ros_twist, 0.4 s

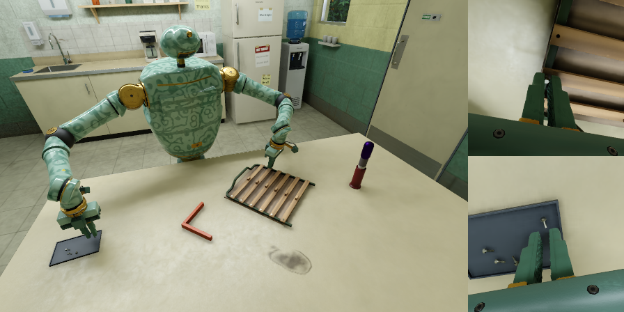R 440 -526 36, 0 0 -100, 11 99 0, 10. L 453 263 38, -17 -8 -98, 43 -90 0, 6. Base. Camera 1150 -320 692, -73 40 -55, 50 87 -3

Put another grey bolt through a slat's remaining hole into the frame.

right_twist: {linear: {x: 0.000, y: 0.000, z: 0.000}, angular: {x: 0.00, y: 0.00, z: 0.00}}
right_gripper: {position: 0.010}
left_twist: {linear: {x: -0.001, y: -0.002, z: -0.004}, angular: {x: 0.00, y: 0.00, z: 0.00}}
left_gripper: {position: 0.004}
cmd_vel: {linear: {x: 0.000, y: 0.000}, angular: {z: 0.000}}
